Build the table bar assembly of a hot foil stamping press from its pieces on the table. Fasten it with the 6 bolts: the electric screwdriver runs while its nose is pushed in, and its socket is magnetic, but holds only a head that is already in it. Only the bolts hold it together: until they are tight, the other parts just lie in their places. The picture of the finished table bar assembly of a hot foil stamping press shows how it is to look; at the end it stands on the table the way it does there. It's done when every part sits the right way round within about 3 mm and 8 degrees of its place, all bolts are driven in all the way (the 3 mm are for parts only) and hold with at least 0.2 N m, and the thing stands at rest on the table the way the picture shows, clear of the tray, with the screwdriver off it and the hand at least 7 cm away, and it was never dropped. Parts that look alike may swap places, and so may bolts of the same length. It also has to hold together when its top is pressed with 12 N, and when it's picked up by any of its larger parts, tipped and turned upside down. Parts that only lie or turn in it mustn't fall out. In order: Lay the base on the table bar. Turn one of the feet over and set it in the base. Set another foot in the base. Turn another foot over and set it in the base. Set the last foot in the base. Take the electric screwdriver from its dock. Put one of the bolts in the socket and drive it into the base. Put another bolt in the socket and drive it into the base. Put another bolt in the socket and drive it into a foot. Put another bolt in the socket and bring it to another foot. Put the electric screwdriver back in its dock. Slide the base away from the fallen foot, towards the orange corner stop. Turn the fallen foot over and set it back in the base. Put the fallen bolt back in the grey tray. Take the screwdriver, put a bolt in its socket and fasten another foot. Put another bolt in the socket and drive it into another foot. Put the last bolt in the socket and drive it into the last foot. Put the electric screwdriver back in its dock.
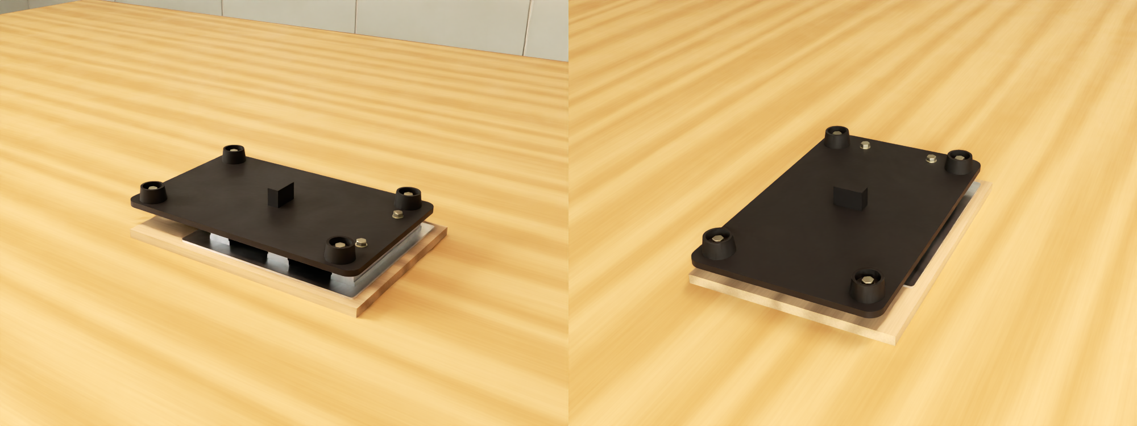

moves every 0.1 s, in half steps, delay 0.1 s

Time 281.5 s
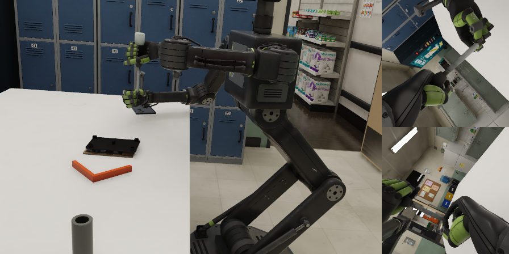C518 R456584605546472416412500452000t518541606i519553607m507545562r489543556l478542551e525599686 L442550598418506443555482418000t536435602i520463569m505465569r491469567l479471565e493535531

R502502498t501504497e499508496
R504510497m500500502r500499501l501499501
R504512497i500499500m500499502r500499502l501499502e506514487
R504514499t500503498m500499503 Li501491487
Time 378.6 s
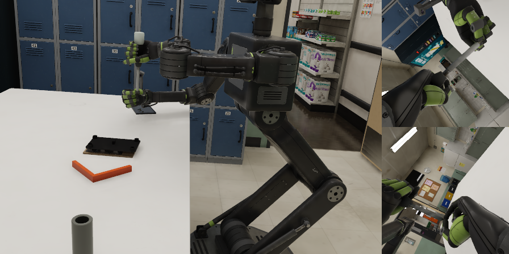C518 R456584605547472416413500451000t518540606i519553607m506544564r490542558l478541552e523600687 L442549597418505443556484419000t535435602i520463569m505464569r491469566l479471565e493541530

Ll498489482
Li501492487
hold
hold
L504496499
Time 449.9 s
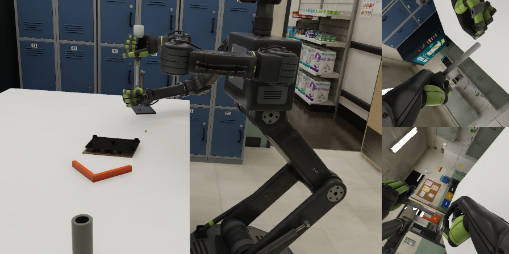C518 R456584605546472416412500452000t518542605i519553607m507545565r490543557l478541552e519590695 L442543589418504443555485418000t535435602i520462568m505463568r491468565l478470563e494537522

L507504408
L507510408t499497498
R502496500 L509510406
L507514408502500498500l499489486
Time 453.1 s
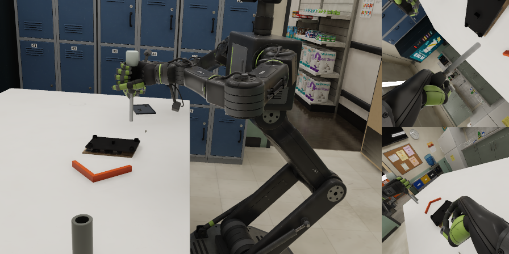C518 R456586607544544422413501451000t518541605i519554608m507543569r490540561l479540556e514571705 L446557524416505446553486416000t535435602i520462568m506463568r491468564l478470563e537548464

R504500501544500526500r500500502l500500502
R504500501544500526500r500500502
R504500499544500526500t500499500r500500502
R504502499544500526500r500500502 Ll499489486
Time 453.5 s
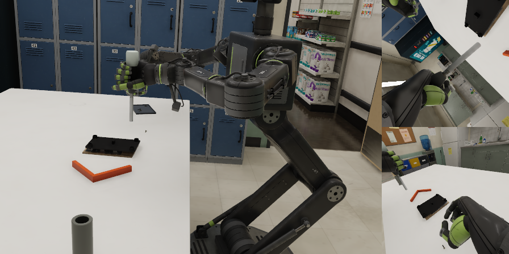C518 R456588608533574442413500452000t518537607i519557608m507543574r490541564l479539559e510563706 L446557524416505446553486416000t535435602i520462568m505463568r491468564l479470563e537548464

R504502499544500526500
R504502499544500526500i499501500 Lr499489488
R504502499544500524500t500499500
R504504499544500524500
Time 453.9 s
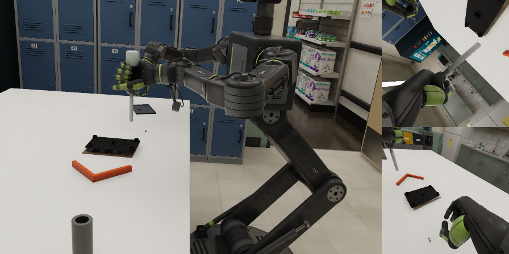C518 R455590609516594471412500452000t518537606i519557608m507543574r490541566l479539560e503562702 L446557524416505446553486416000t535435602i520462568m505463568r491468564l479470563e537548464

R502512502537500521500t500499500i500501500
R501522508527500516500
R500526514516498510500
R501526518
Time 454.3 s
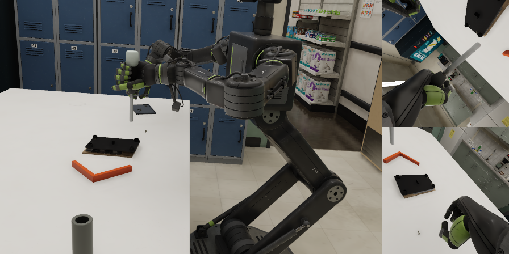C518 R455594611502600497412500452000t518536606i518558608m507543574r490541566l479539560e497563696 L446558523416505446553486416000t535435602i520462568m505463568r491468565l479470563e537548464

R500516514 Lt499496497
R501506506
L502498500i501493487
hold
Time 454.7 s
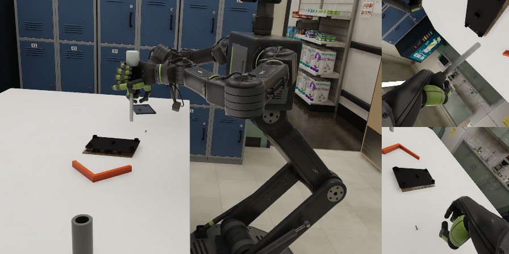C518 R455598614500600500413500451000t518536606i518559608m507543574r490541566l479539560e499564698 L446557524416505447552486416000t535435602i520462568m505463568r491468565l479470563e537548464

hold
Ll498489486
hold
hold
Ll499489486
hold
hold
hold
hold
hold
Lt499497498
hold
Lr498489487
hold
hold
hold
hold
hold
Ll500489486
Lr499489487
hold
hold
hold
Ll499489486
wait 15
Ll498489486
Ll499489486
Ll499489486
hold
hold
hold
hold
hold
hold
hold
hold
R502500500500494500500
R504502497500484500500
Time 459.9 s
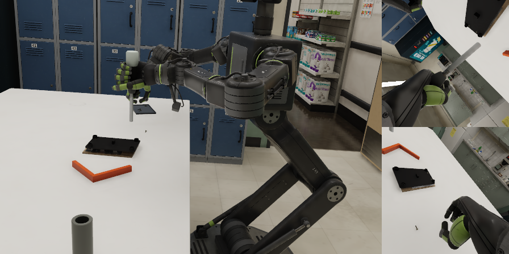C518 R454598614500600500413500451000t518536606i518559608m507543574r490541566l479539560e499564698 L446558524416505446553486416000t535435602i520462568m505463568r491468565l478470563e537548464

R504504497498472500500 Lm500494488
R506506497498464498500
R505506495498458498500
R507508495498454498500
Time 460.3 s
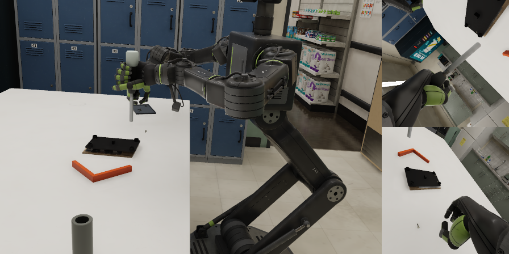C518 R455599613501600499426500432000t518536606i518559608m507543574r490541566l479539560e501563700 L446558524416505447552486416000t535435602i520462568m505463568r491468565l478470563e537548464

R509510495497452496500
R509510495497450496500
R507508493498448498500
R507508493498450498500
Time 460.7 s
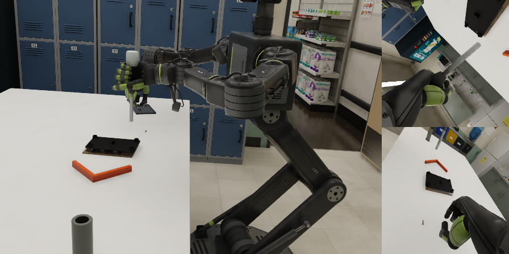C518 R457602612504600498456500410000t518536606i518559608m507543574r490541566l479539560e500563699 L446558524416505446553486416000t535435602i520462568m505463568r491468565l478470563e537548464

R507510495499450496500
R506512497499450496500e478506477
R505512495499450496500 Lr499489487
R507510493500450498500
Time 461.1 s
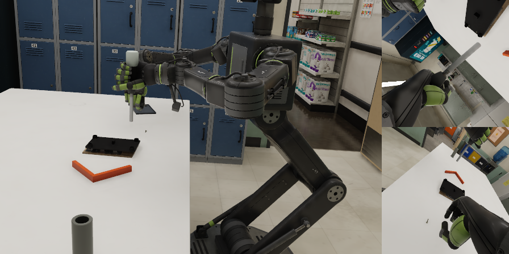C518 R458604610507600499488500401000t518536606i518559608m507543574r490541566l479539560e497564696 L446558524416505446553486416000t535435602i520462568m505463568r491468565l478470563e537548464

R509510493500450498500
R509512495502450498500
R509512495502448498500
R509510495502448498500
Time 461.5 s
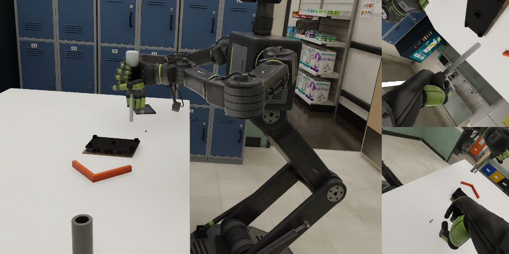C518 R459607609509600502526500403000t518536606i518559608m507543574r490541566l479539560e491567688 L446558524416505446553486416000t535435602i520462568m505463568r491468565l478470563e537548464

R509510495501450496500
R509510495504452497500
R507508493504450497500
R505508493504450497500
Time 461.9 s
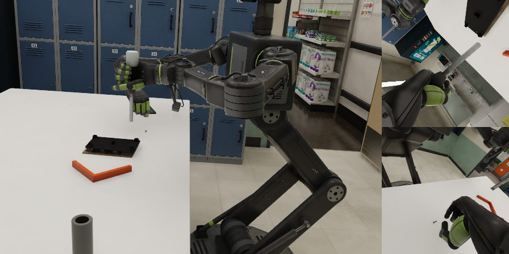C518 R461610608510599507561500420000t518536606i518559608m507543574r490541566l479539560e485568679 L446558524416505446553486416000t535435602i520462568m505463568r491468565l478470563e537548464

R507508493502450498500
R507508493502450500500e477492453
R509510495504450499500e478480457 Lm501494489
R509510495504452499500e476472459
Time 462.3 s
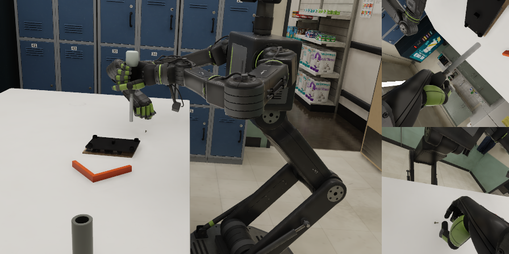C518 R462612607508599512586499449000t518536606i518559608m507543574r490541566l479539560e480568668 L446558524416505446553486416000t535435602i520462568m505463568r491468565l478470563e537548464

R507508495504456499500e478470463
R507508495504462499500e483474468
R508506497502472500500
R506504499500478500500e491486481
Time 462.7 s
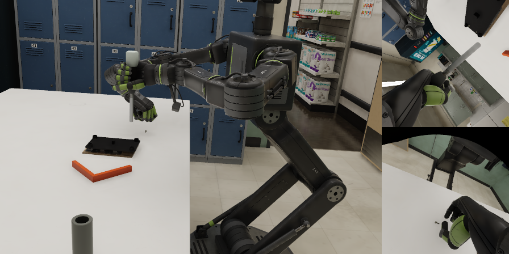C518 R463614605504599516598500481000t518536606i518559608m507543574r490541566l479539560e476562660 L446558523416505446553486416000t535435602i520462568m506463568r491468565l478470563e537548464

R504500499500486500500 Lm500494489
R502498500 Lt498496498
hold
hold
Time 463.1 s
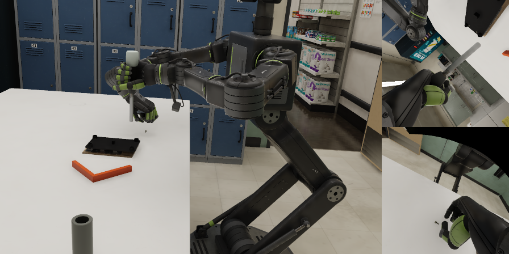C518 R463615605502599517600499492000t518536606i518559608m507543574r490541566l479539560e475560658 L446558523416505446553486416000t535435602i520462568m506463568r491468565l478470563e537548464

hold
hold
Lt499496498
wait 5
Lt499496497
hold
hold
R502504502
R503516506500498500500e498492498 Lt499496497
R505528505500496500500 Lm500494489
R505530505e499502496 Ll500489486
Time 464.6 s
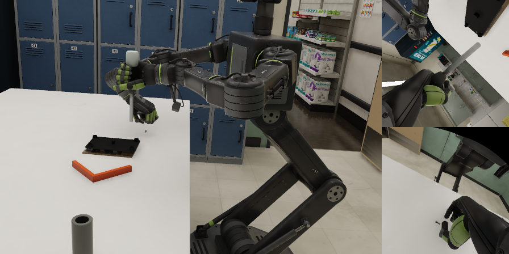C518 R464617605502599517600499492000t518536606i518559608m507543574r490541566l479539560e474560658 L446558523416505446553486416000t535435602i520462568m506463568r491468565l478470563e537548464

R507530505500496500500 Ll499489486
R505522505
R505518503
R503516504
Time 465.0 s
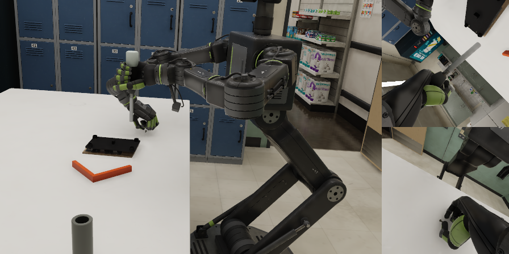C518 R464623606502598517600499495000t518536606i518559608m507543574r490541566l479539560e475561657 L446558523416505446553486416000t535435602i520462568m505463568r491468565l479470563e537548464

R502512502
hold
R502500502
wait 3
R501500504t499499501
Lr499489488
hold
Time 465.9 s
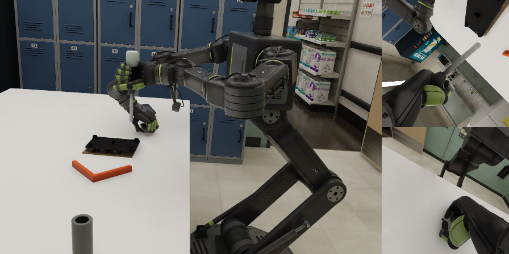C518 R464626606501599517600499495000t517536606i518558608m507543574r490541566l479539560e475562657 L446558523416505446553486416000t535435602i520462568m505463568r491468565l478470563e537548464

hold
Rt500498501
Rt500500501i500498501
Rt500501499i500498499m500500499l500500499
Rt500503499i500497499m500500497r500500497l500500497
R500498502
R500498502m500500497r500500497l501500497
Ri500499500m500500497r500500497l501501498
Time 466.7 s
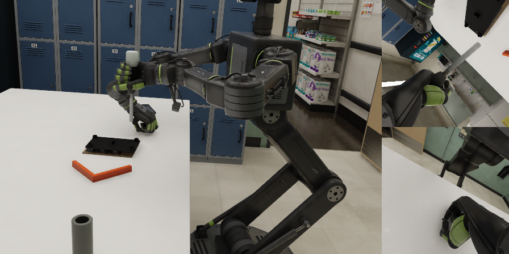C518 R464626607502598517600499495000t517538605i519556607m507543572r490540563l479539557e475562657 L446558523416505446553486416000t535435602i520462568m505463568r491468565l478470563e537548464

R502500502t500501500i500498500m500500497l500501498
Rt500502500m500500497r500500497l500500498 Lt499497498
Rm500500497r500501498l500501498
Ri500498500m500501498 Lr498489487
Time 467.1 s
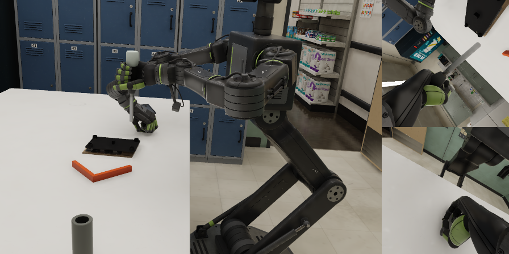C518 R464626607501599517600499495000t518540605i519554607m507543568r490540560l479540554e475563657 L446558523416505447553486416000t535435602i520462568m505463568r491468565l478470563e537548464

Rt500502499m500501498r500501499
R500502502i500498499
R500500502 Lm500494488
Lr499489487
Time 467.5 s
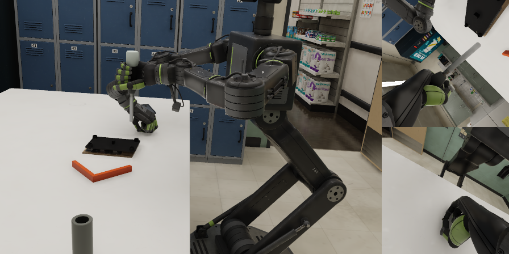C518 R464626607502599517600499495000t517540605i519554607m507544565r490542559l479541553e475563657 L446558523416505446553486416000t535435602i520462568m505463568r491468565l478470563e537548464

hold
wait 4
Lt499496498
hold
Rt500502500e535594491
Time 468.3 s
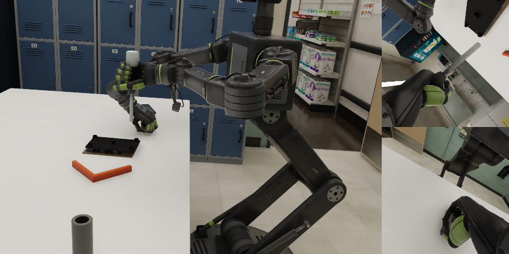C518 R464626607501598517600499495000t517540605i519554607m507544565r490542559l479541553e475563657 L446558523416505446553486416000t535435602i520462568m505463568r491468565l478470563e537548464

hold
R503494508r500501499
R503486504i501497499l500500499e498494502
R500484502t501502499
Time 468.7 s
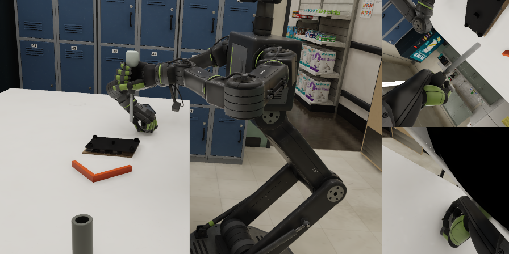C518 R464625607502599517600499495000t517541605i519554607m507544565r490542558l479541553e480574656 L446558523416505447552486416000t535435602i520462568m505463568r491468565l478470563e537548464

R500482502m500500499e490478503
R502474500t501503499e488470504
R502470500e488468504
R502472502i500497498
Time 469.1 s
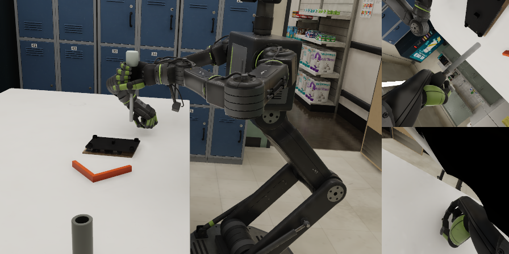C518 R464621607501598517600500495000t518541606i520554607m507544564r490542558l478541552e477569657 L446557523416505446553486416000t535435602i520462568m505463568r491468565l478470563e537548464

R502478502e493480505
R502488502
hold
R502498502
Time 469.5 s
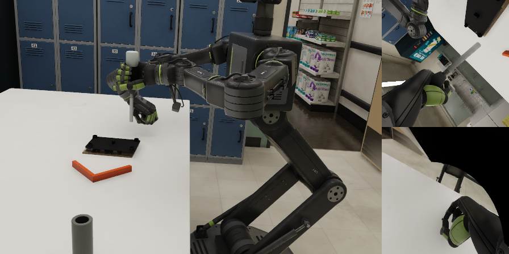C518 R464618607501599517600500495000t518541606i519554607m507544564r490542558l478541552e476565659 L446558523416505446553486416000t535435602i520462568m505463568r491468565l478470563e537548464

R502498502 Lt499496497r499489487
hold
hold
Li501493486
hold
hold
Lm500494489
hold
hold
hold
hold
hold
hold
Li502493487
hold
hold
hold
Li501493487
hold
Lm501494489
hold
hold
hold
hold
hold
hold
hold
Lm500494489
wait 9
R502498502502502500500
R500494502504506501500
R498492500508512501500e495484495
R498490500512518498500e491474491
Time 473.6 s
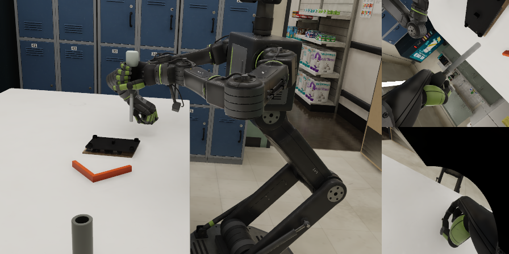C518 R464617607502598519600500493000t518541606i519554607m507544564r490542558l478541552e476564658 L446558523416505446553486416000t535435602i520462568m506463568r491468565l478470563e537548464

R498490498514522498500e490474489
R496488499516526498500e490474489 Lm500494488
R496486501518528495500e492474487
R496486501517530493500e494478487
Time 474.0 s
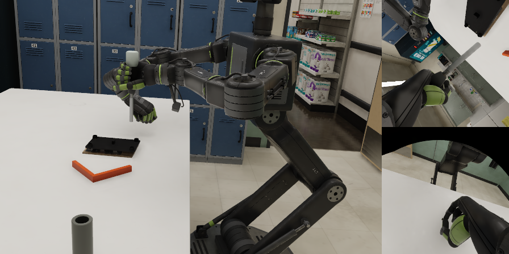C518 R463615607507596529597500477000t518541606i519554607m507544564r490542558l478541552e474559656 L446558523416505446553486416000t535435602i520462568m506463568r491468565l478470563e537548464

R496486501517530493500t500503498
R496488501517528493500
R496486501517528492500
R494486501515530492500t500503499
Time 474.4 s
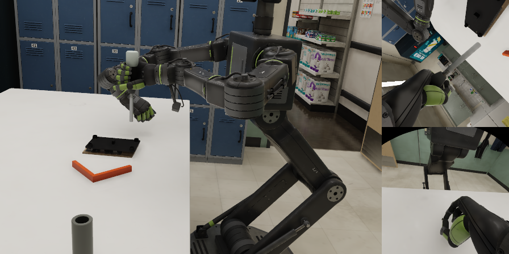C518 R462612607520590538589499455000t518541606i519554607m507544564r490542558l478541552e473556654 L446558523416505446553486416000t535435602i520462568m505463568r491468565l478470563e537548464

R494486503515530492500
R497486505515528490500
R497488505514528488500
R494488503514528488500
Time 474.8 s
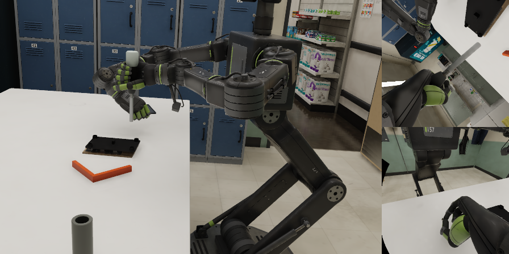C518 R462609607535583543577500436000t518541606i519554607m507544564r490542558l478541552e473556653 L446558523416505447552486416000t535435602i520462568m505463568r491468565l478470563e537548464

R494488503514528486500e499498492
R496488503512530486500
R496488503512530486500 Lt499497498
R496488503510528484500
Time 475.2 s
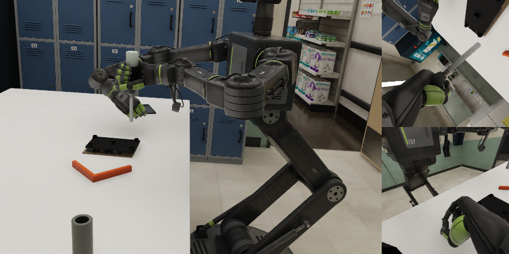C518 R461607608553574541561500421000t518541606i519554607m507544564r490542558l478541552e473557652 L446558523416505446552486416000t535435602i520462568m505463568r491468565l478470563e537548464

R494488503510528484500
R494488503510528484500
R499490504508530483500
R499488504506530483500 Lm500494489
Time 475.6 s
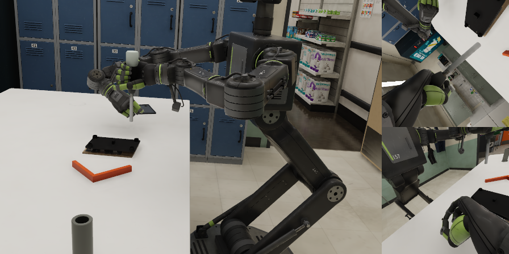C518 R460604607572562531540500408000t518541606i519554607m507544564r490542558l478541552e473559654 L446558523416505446553486416000t535435602i520462568m505463568r491468565l478470563e537548464

R497486505506528483500
R499488504505528481500 Lt499496498
R501488504503530481500 Li501492488
R501486504503530481500
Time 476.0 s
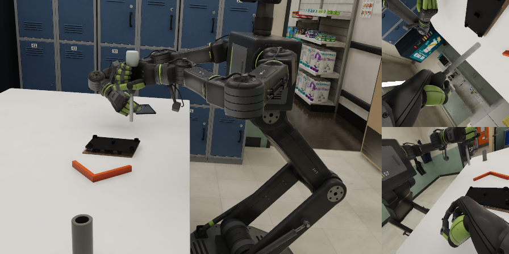C518 R459601608585550516518500402000t518541606i519554607m507544564r490542558l478541552e475561659 L446558523416505447552486416000t535435602i520462568m505463568r491468565l478470563e537548464

R501488504503528481500
R501488504501528482500
R501488504499528482500
R500488502497528482500
